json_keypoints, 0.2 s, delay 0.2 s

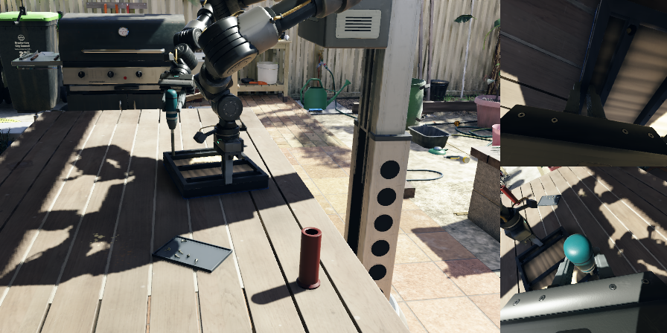R 545 -52 200, 18 75 -63, 97 -23 1, 36. L 384 166 46, 0 0 -100, 25 -97 0, 13. Base. Camera 453 1438 543, -10 -93 -34, -99 10 2
{"right": {"points": [522.4, -142.7, 275.5, 517.2, -45.6, 199.7, 572.0, -58.8, 200.0]}, "left": {"points": [384.0, 166.1, 165.8, 387.8, 149.8, 45.8, 379.4, 182.2, 45.8]}, "base": [0.0, 0.0, 0.000]}

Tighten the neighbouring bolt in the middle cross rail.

{"right": {"points": [522.5, -142.9, 282.0, 534.7, -49.9, 206.5, 554.5, -54.7, 206.6]}, "left": {"points": [384.0, 166.1, 165.9, 386.3, 156.3, 45.9, 381.2, 175.7, 45.9]}}
